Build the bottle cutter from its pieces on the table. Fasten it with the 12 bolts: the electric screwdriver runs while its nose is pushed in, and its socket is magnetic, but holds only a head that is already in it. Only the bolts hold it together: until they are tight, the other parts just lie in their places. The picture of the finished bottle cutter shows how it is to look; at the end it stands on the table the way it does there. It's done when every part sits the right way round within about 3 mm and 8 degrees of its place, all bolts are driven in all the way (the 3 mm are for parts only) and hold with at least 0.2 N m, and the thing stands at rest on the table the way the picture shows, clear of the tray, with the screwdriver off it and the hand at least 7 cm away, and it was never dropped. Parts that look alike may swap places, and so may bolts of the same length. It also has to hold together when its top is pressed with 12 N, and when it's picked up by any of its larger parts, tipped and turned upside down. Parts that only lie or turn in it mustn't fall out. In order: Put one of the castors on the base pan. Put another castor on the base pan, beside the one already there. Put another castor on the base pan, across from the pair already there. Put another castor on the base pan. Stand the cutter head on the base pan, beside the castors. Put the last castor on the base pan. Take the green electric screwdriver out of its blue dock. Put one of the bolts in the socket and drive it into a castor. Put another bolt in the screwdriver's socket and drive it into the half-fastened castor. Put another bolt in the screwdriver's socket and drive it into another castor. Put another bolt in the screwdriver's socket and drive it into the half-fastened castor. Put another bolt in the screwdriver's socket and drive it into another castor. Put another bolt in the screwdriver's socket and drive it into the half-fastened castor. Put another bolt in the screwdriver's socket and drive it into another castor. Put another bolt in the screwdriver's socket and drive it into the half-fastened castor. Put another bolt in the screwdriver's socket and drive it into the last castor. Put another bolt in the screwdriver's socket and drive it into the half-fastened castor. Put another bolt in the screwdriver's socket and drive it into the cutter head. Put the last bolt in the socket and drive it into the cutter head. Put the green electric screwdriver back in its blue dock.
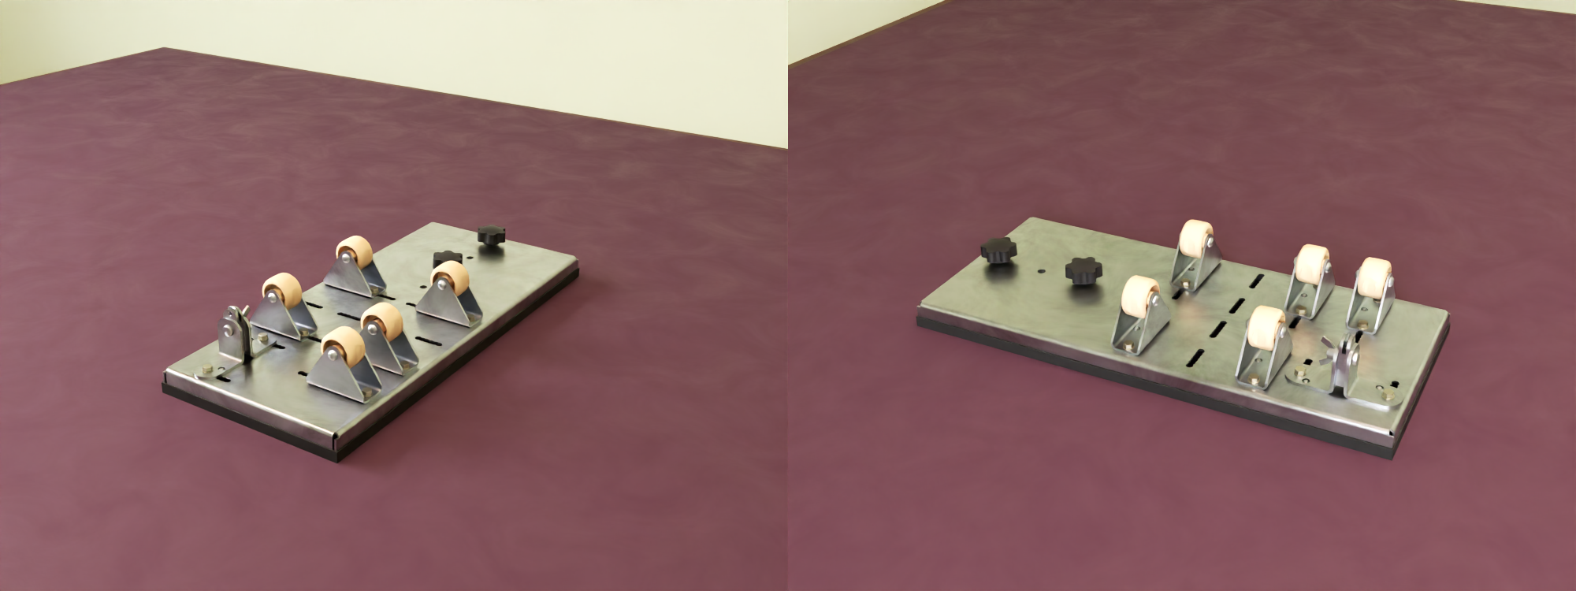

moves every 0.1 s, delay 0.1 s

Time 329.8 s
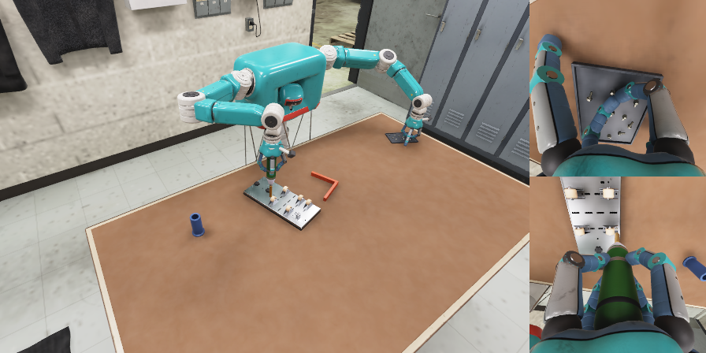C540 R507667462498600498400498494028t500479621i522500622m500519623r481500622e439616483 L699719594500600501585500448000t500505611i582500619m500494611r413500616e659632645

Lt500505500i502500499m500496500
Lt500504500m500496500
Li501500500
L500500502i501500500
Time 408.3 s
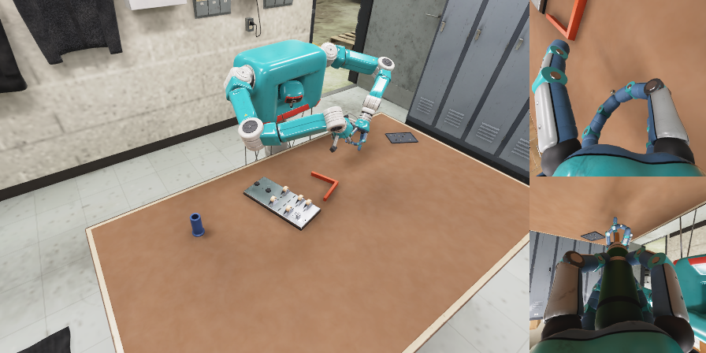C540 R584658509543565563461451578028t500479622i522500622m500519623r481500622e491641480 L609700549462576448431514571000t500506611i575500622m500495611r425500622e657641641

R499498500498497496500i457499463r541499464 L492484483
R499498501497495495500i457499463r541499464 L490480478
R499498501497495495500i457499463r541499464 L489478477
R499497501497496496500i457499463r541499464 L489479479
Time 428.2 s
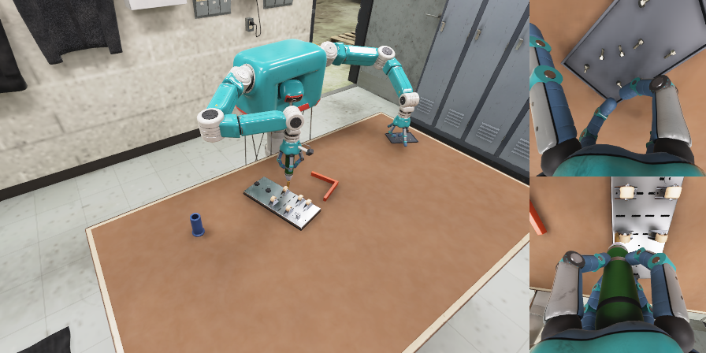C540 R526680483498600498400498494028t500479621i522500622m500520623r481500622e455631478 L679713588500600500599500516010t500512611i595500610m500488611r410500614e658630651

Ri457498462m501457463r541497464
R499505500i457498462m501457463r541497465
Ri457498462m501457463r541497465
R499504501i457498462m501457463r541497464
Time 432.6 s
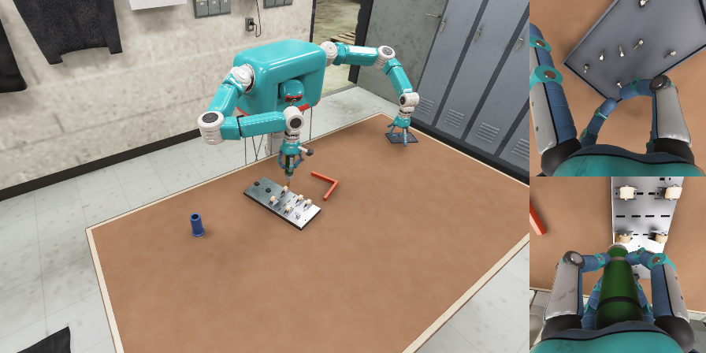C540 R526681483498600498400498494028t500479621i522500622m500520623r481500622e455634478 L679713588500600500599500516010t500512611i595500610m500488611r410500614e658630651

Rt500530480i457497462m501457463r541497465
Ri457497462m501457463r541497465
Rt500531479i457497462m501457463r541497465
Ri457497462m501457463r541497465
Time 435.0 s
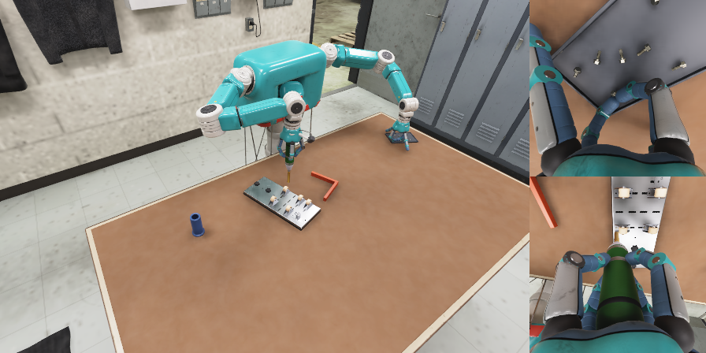C540 R526666483498600498400498494028t500479621i522500622m500520623r481500622e456625477 L680719587500600500597500526000t500506610i595500610m500493610r404500609e658635649

Ri457497462m501457462r541497464 Lt500499498m500504497r501500500
Ri457497461m501457462r541497464 Lt500498497i498500501m500504496r502500502
Ri457497461m501457462r541497464 Lt500497498i498500502m500505497r503500503
Ri457497461m501457462r541497464 Lt500496498i497500502m500505497r503500502
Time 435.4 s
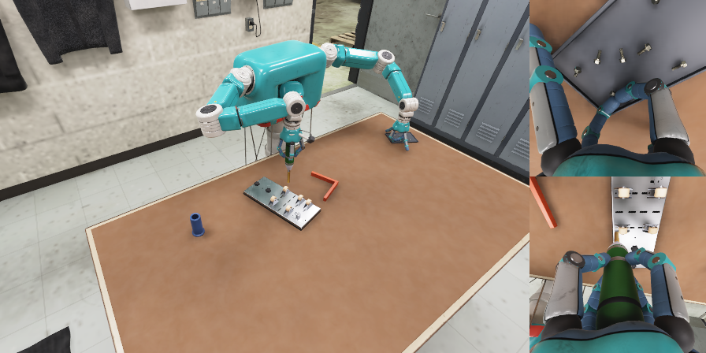C540 R526667483498600498400498494028t500479621i522500622m500520623r481500622e456625477 L680719587500600500597500526000t500506610i594500611m500494610r406500611e658635649

Ri457497462m501457462r541497464 Li498500501m500506496r503500502
Ri457497462m501457462r541497464 Lt500495497i497500502m500507495r504500503
Ri457497461m501457462r541497464 Li494500504m500508495r506500504
Ri457497461m501457462r541497464 L500498501t500495496m500509494
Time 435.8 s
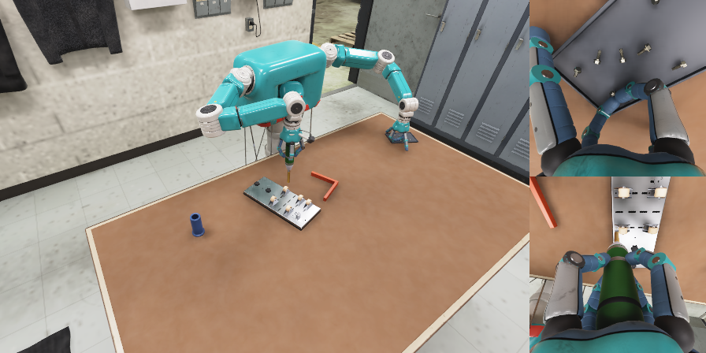C540 R526666483498600498400498494028t500479621i522500622m500520623r481500622e456625477 L680719587500600500597500526000t500505610i590500613m500494610r410500613e658635649

Ri457497461m501457462r541497464 L500495501t500494496
Ri457497462m501457462r541497464 L499490501i494500504r506500504
Ri457497462m501457462r541497464 L499486501i494500503r506500504
Ri457497461m501457462r541497464 L500484501i494500503m500509493r506500503
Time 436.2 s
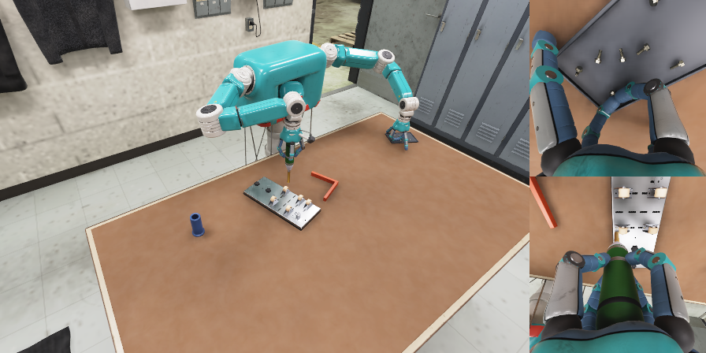C540 R526667483498600498400498494028t500479621i522500622m500520623r481500622e456625477 L680718587500600500597500526000t500505610i585500617m500494611r414500617e658634649

Ri457497461m501457462r541497464 L500486501i494500503r505500503
Ri457497461m501457462r541497464 L500490500i494500503r504500502
Ri457497462m501457462r541497464 L500493500r505500502
Ri457497462m501457462r541497464 L499495501r503500501
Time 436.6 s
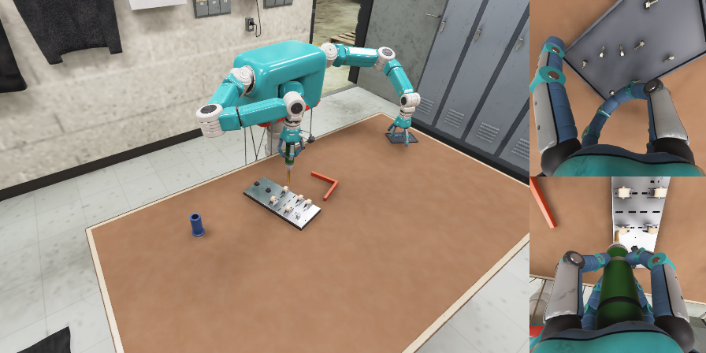C540 R526666483498600498400498494028t500479621i522500622m500520623r481500622e456625477 L680713587500600500597500526000t500505611i578500620m500494611r420500620e658631650

Ri457497462m501457462r541497464 Lr503500501
Ri457497461m501457462r541497464
Ri457497461m501457462r541497464 L500498500
Ri457497462m501457462r541497464
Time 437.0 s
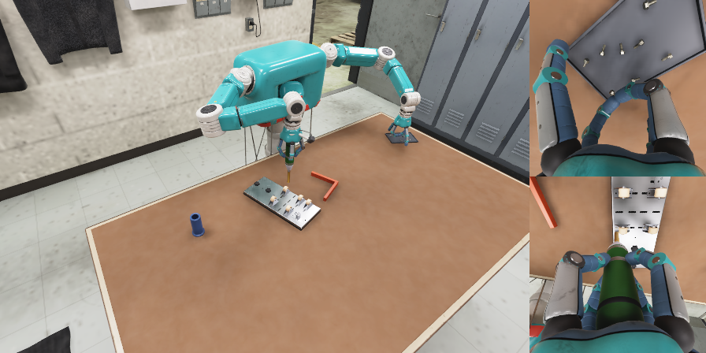C540 R526667483498600498400498494028t500479621i522500622m500520623r481500622e456625477 L680712587500600500597500526000t500505611i576500622m500494611r424500622e658631651

Ri457497462m501457462r541497464
Ri457497462m501457462r541497464
Ri457497461m501457462r541497464
Ri457497461m501457462r541497464
Ri457497462m501457462r541497464
Ri457497462m501457462r541497464
Ri457497462m501457462r541497464
Ri457497462m501457462r541497464
R500497501i457497462m501457462r541497464 L499498501499501500500
R503496502501502499500i457497462m501457462r541497464 L495498499498508500500
R507495504502505498500i457497462m501457462r541497464 L490497496498517501500
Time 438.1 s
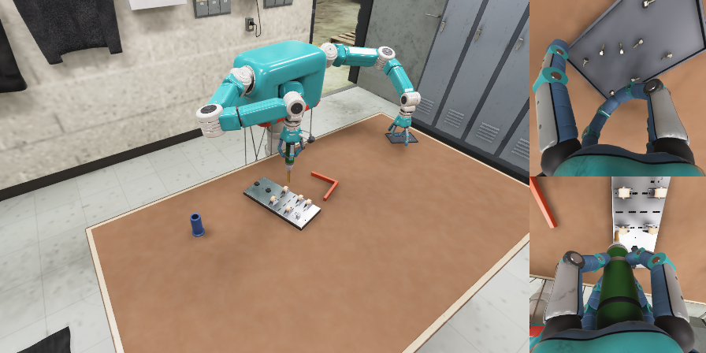C540 R526667483498600499400498494028t500479621i522500622m500520623r481500622e456625477 L679712587500600499597500524000t500505611i576500622m500494611r424500622e658631651

R512495506504508497500i457497462m501457462r541497464 L483495492496528502500
R515495507506510497500i457497462m501457462r541497464 L478494489494537502500
R518494508507513496500i457497462m501457462r541497464 L475494488492543502500
R521494510508515495500i457497462m501457462r541497464 L474494487491545501500
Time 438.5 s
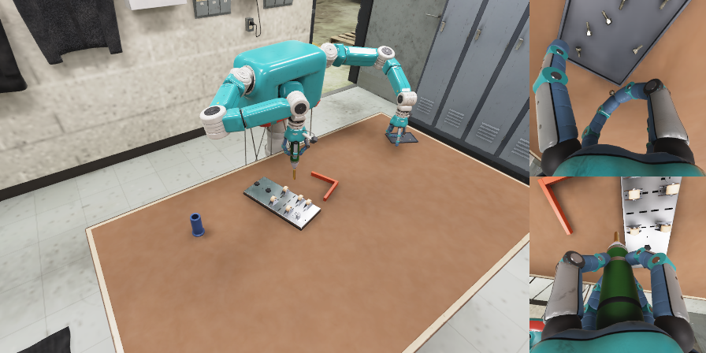C540 R532666486503600506400502507028t500479621i522500622m500520623r481500622e459627476 L672711583496600494598503478000t500505611i576500622m500494611r424500622e658631652

R523494511510516496500i457497462m501457462r541497464 L473494488491546500500
R525494511511517496500i457497462m501457462r541497464 L472493488490546499500
R526493511512518496500i457497462m501457462r541497464 L473493487488547498500
R526493511512518497500i457497462m501457462r541497464 L473493487488547497500
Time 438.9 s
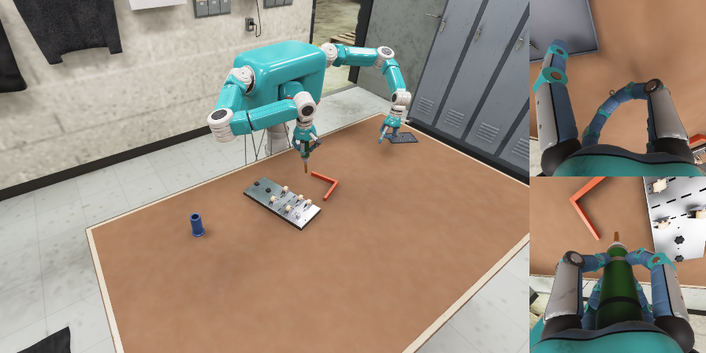C540 R543664490512597519406505532028t500479621i522500622m500520623r481500622e465629476 L660709576488598484562495421000t500505611i576500622m500494611r424500622e658631653

R526493512513517498500i457497462m501457462r541497464 L473494486487546495500e500500498
R526493512513517498500i457497462m501457462r541497464 L473494486486545494500
R525493512513517498500i457497462m501457462r541497464 L473494487485545493500
R525493512514516499500i457497462m501457462r541497464 L473495487485545493500t500495496
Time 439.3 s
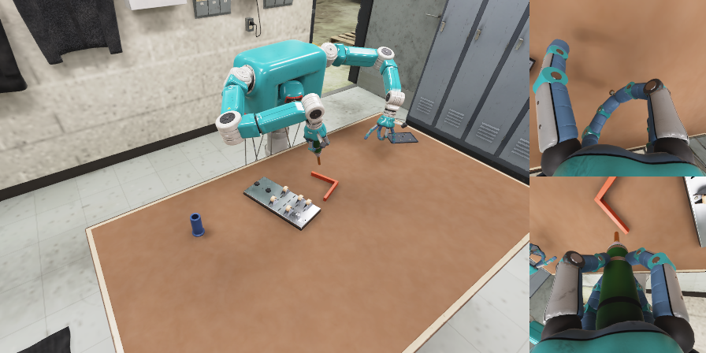C540 R554662495522592533417499556028t500479621i522500622m500520623r481500622e472632476 L648707570482595475497474403000t500505611i576500622m500494611r424500622e658632652

R525493512514516500500i457497462m501457462r541497464 L473494486484544492500
R525494511514515501500i457497462m501457462r541497464 L474494486483543490500
R525494512515515501500i457497462m501457462r541497464 L473493487482543489500
R525494512516515502500i457497462m501457462r541497464 L472493487482543488500
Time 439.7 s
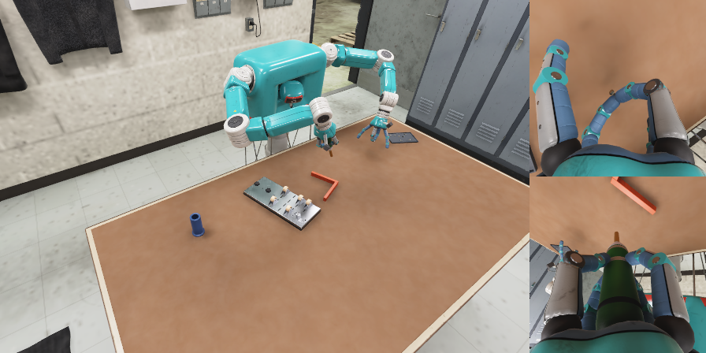C540 R566661500530583546433485573028t500479621i522500622m500520623r481500622e479636476 L637705563476591466436459435000t500505611i576500622m500494611r424500622e658634651

R523494511515513502500i457497462m501457462r541497464 L473494487481542487500
R522494510514512502500i457497462m501457462r541497464 L473494486480542486500e500505492
R519495510512510502500i457497462m501457462r541497464 L473494487480541485500
R516495508510508502500t500530480i457497462m501457462r541497464 L473493487479539484500
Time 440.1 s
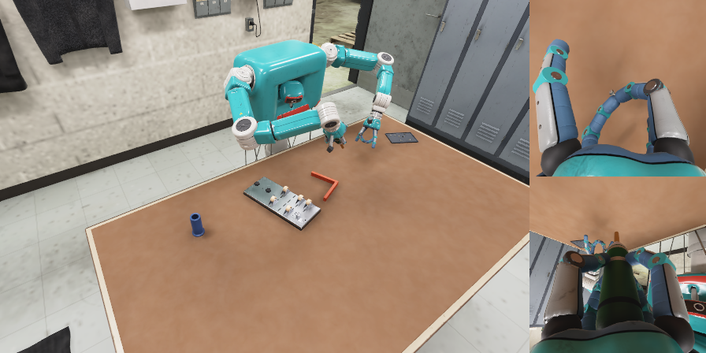C540 R577659505538573557449466579028t500479621i522500622m500520623r481500622e486639478 L625703557469586458406465498000t500505611i576500622m500494611r424500622e657637648

R512495506508507502500i457497462m501457462r541497464 L473494487479538484500
R509496505507505501500i457497462m501457462r541497464 L475495488480536484500
R507497504505504501500t500531479i457497462m501457462r541497464 L478495489482529486500
R505497503504503501500i457497462m501457462r541497464 L483496492486522489500
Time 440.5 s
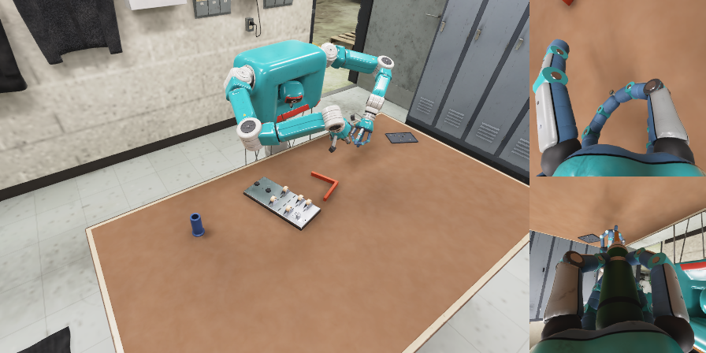C540 R582658508541567561457455578028t500479621i522500622m500520623r481500622e490641479 L613701551464580451416496555000t500505611i576500622m500494611r424500622e657640644

R503496503503502500500i457497462m501457462r541497464 L489497496491515493500
R502496502502501500500t500530480i457497462m501457462r541497464 L493497497494510495500
R501497501501501500500i457497462m501457462r541497464 L496497498496506497500
R501497501i457497462m501457462r541497464 L497498499497503498500
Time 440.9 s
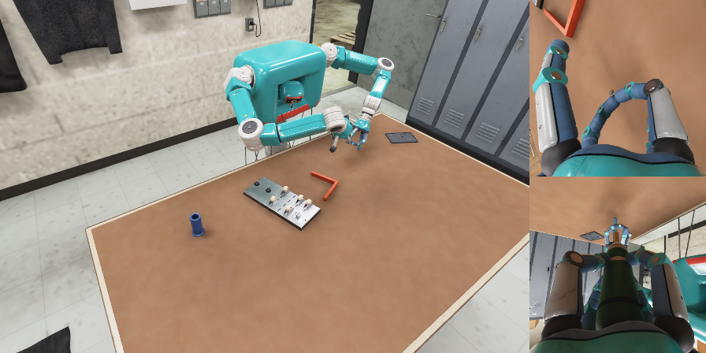C540 R584658508542565563460451578028t500479621i522500622m500520623r481500622e491642480 L609700549462577449430512570000t500505611i576500622m500494611r424500622e657642642

Rt500531479i457497462m501457462r541497464
R499497501500500500500i457497462m501457462r541497464
R499498501i457497462m501457462r541497464
Rt500530480i457497462m501457462r541497464
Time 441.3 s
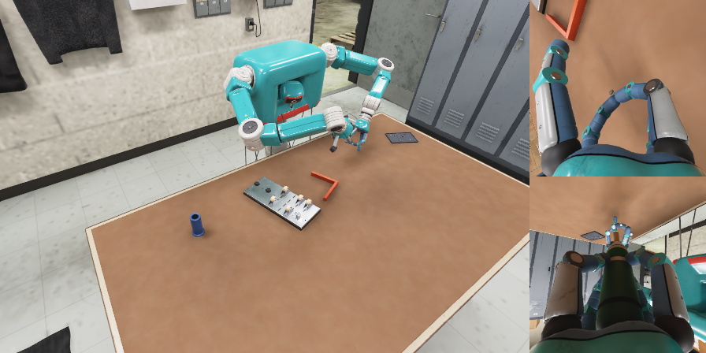C540 R584658508543565563460451578028t500479621i522500622m500520623r481500622e491642480 L609700549462576448431514571000t500505611i576500622m500494611r424500622e657642641

Ri457497462m501457462r541497464
Ri457497462m501457462r541497464
Rt500531479i457497462m501457462r541497464
Ri457497462m501457462r541497464
Rt500530480i457497462m501457462r541497464 Lm500509492
Ri457497462m501457462r541497464
Ri457497462m501457462r541497464
Rt500531479i457497462m501457462r541497464
Ri457497462m501457462r541497464
Rt500530480i457497462m501457462r541497464
Ri457497462m501457462r541497464
Ri457497462m501457462r541497464
R499497501501500500500t500531479i457497462m501457462r541497464 L499496499
R499497501502502502500i457497462m501457462r541497464 L496491493
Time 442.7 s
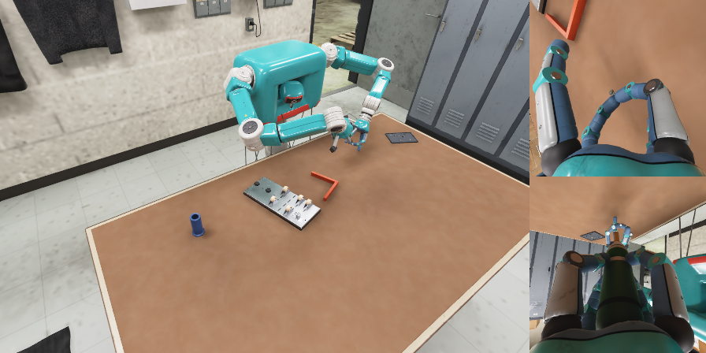C540 R584658509543565563460451578028t500479621i522500622m500520623r481500622e491642480 L609700549462576448431514571000t500505611i576500622m500494611r424500622e657642641

R499498500503504504500t500530480i457497462m501457462r541497464 L492485486
R499497500505506506500i457497462m501457462r541497464 L490481480
R500497500506507507500i457497462m501457462r541497464 L490479477
R500497500505507506500i457497462m501457462r541497464 L490479478e499492475
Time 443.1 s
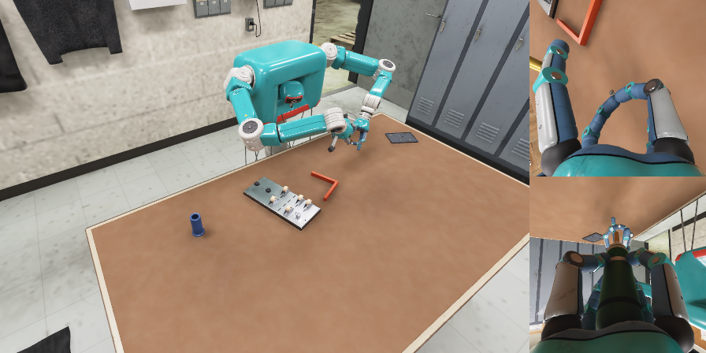C540 R584658508543564564469444577028t500479621i522500622m500520623r481500622e491642480 L606694542462576448431514571000t500505611i576500622m500494611r424500622e656642635

R499497501504505504500i457497462m501457462r541497464 L491481481
R498498501503503503500i457497462m501457462r541497464 L493486486
R499498501501502502500i457497462m501457462r541497464 L495490492
R499498501501502501500i457497462m501457462r541497464 L497494496
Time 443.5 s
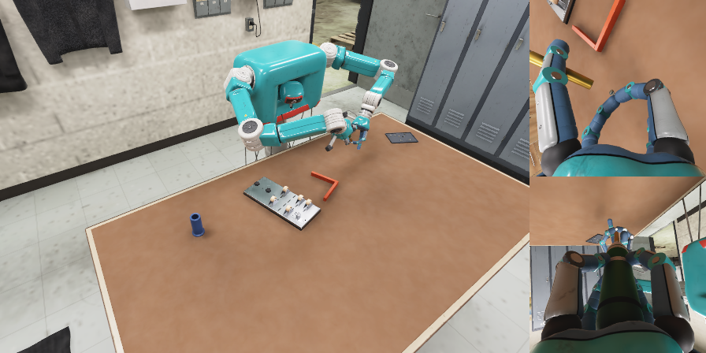C540 R584658508543563564478438575028t500479621i522500622m500520623r481500622e491642480 L602688534462577448431514571000t500505611i576500622m500494611r424500622e656639626

Ri457497462m501457462r541497464 L498496497
Ri457497462m501457462r541497464
Ri457497462m501457462r541497464
Ri457497462m501457462r541497464
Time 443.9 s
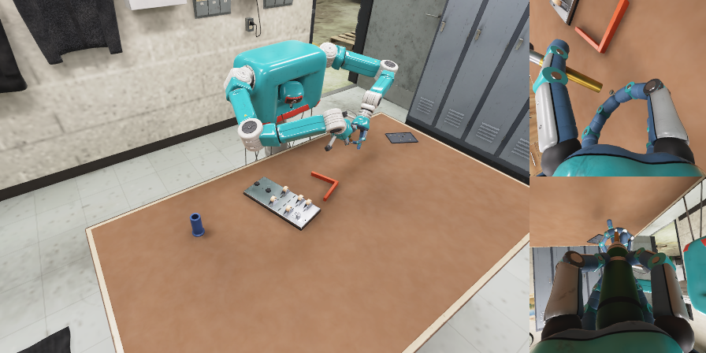C540 R584658508543563564479437575028t500479621i522500622m500520623r481500622e491642480 L602687533462576448431514571000t500505611i576500622m500494611r424500622e656639624

Ri457497462m501457462r541497464
Ri457497462m501457462r541497464
Ri457497462m501457462r541497464
Ri457497462m501457462r541497464
Ri457497462m501457462r541497464
Ri457497462m501457462r541497464
Ri457497462m501457462r541497464
Ri457497462m501457462r541497464
Ri457497462m501457462r541497464
Ri457497462m501457462r541497464
Ri457497462m501457462r541497464
Ri457497462m501457462r541497464
Ri457497462m501457462r541497464
Ri457497462m501457462r541497464
Ri457497462m501457462r541497464
Ri457497462m501457462r541497464
Ri457497462m501457462r541497464
Ri457497462m501457462r541497464
Ri457497462m501457462r541497464
Ri457497462m501457462r541497464
Ri457497462m501457462r541497464
Ri457497462m501457462r541497464
Ri457497462m501457462r541497464
Ri457497462m501457462r541497464 L499496500
Ri457497462m501457462r541497464 L497493499
Ri457497462m501457462r541497464 L497492499m500510492
Ri457497462m501457462r541497464 L497493499
